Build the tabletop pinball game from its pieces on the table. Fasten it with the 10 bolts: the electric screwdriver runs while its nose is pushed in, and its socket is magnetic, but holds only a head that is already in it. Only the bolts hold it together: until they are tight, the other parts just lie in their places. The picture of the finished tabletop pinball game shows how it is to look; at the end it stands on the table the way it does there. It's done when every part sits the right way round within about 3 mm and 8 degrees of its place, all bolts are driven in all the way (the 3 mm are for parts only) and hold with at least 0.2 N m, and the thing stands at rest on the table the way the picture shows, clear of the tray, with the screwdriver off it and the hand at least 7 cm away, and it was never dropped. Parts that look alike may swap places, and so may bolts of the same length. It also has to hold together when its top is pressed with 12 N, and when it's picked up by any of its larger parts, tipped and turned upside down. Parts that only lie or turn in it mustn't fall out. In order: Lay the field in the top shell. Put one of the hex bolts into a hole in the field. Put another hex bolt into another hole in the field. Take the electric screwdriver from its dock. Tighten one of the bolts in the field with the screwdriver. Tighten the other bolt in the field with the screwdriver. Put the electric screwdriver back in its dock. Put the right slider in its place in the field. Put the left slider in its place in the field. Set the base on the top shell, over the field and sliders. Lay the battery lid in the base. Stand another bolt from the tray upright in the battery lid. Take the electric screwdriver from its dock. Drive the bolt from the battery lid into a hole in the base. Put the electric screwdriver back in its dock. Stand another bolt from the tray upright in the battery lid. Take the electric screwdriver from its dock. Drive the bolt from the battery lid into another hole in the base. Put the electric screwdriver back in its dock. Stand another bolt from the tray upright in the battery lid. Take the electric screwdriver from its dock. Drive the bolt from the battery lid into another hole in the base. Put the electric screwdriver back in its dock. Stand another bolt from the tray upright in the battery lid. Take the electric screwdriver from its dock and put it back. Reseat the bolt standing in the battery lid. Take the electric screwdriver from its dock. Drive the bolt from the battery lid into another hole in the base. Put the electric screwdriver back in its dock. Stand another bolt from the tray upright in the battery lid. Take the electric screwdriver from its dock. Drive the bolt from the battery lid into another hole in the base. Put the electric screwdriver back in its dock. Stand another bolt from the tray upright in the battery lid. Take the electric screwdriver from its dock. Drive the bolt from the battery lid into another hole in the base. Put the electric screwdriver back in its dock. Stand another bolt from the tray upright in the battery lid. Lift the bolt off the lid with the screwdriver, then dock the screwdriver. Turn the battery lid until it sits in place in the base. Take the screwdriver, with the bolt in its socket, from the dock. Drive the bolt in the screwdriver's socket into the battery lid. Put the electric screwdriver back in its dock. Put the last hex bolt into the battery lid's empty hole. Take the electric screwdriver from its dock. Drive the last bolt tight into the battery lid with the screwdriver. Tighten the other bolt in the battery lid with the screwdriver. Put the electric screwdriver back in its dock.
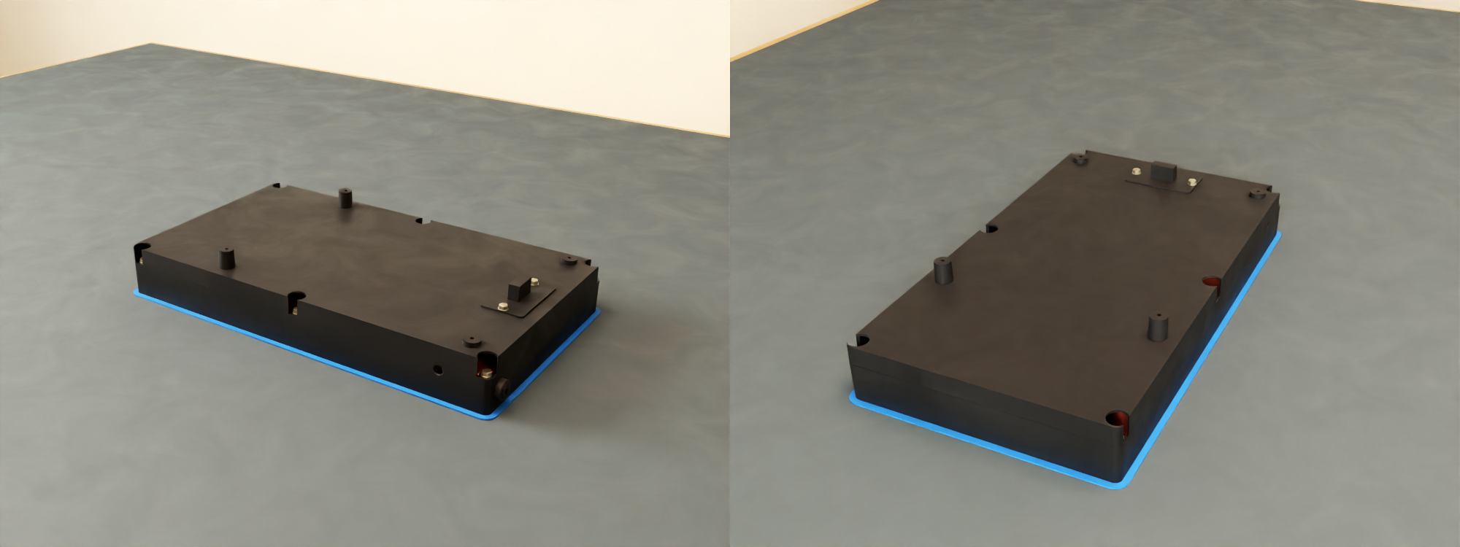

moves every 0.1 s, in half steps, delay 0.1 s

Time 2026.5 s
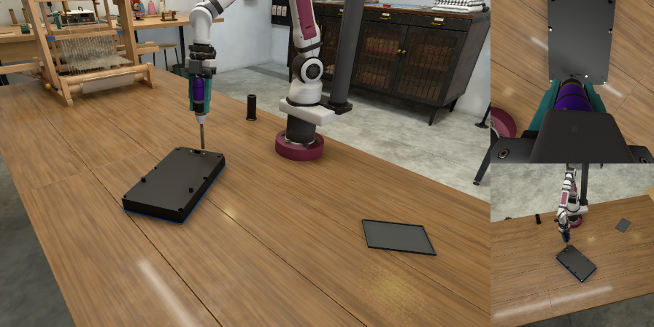C532 R470590467493598481407501538035

R457462518498508499500
R450486519499510502500
R461510514501510503500
R483522507
R496518503
